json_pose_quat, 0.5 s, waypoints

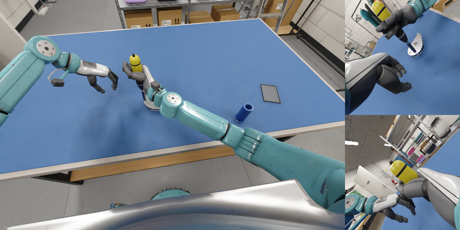R 572 119 960, 24 96 11, 97 -24 0, 0, tips 35 65 102, 20 36 70, 6 36 69. L 591 201 863, 0 -1 -100, -35 94 -1, 30, tips 15 -25 125, 21 -69 125, 4 -70 125. Base. Head -8 58. Camera 157 -10 1296, 52 -7 -85, -14 -99 0
{"right": {"position": [0.572, 0.119, 0.960], "rotation": [0.456, -0.526, -0.412, -0.587], "gripper": 0.000, "thumb": [0.035, 0.065, 0.102], "index": [0.020, 0.036, 0.070], "middle": [0.006, 0.036, 0.069]}, "left": {"position": [0.591, 0.201, 0.863], "rotation": [0.000, -0.178, 0.984, -0.004], "gripper": 0.030, "thumb": [0.015, -0.025, 0.125], "index": [0.021, -0.069, 0.125], "middle": [0.004, -0.070, 0.125]}, "base": [0.000, 0.000, 0.000], "head": [-0.141, 1.013]}

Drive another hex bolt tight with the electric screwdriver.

{"right": {"position": [0.572, 0.119, 0.952], "rotation": [0.458, -0.530, -0.410, -0.585], "thumb": [0.034, 0.072, 0.098], "index": [0.022, 0.045, 0.054], "middle": [0.006, 0.046, 0.057]}, "left": {"position": [0.590, 0.202, 0.863], "thumb": [0.015, -0.024, 0.125]}, "head": [-0.134, 1.011]}
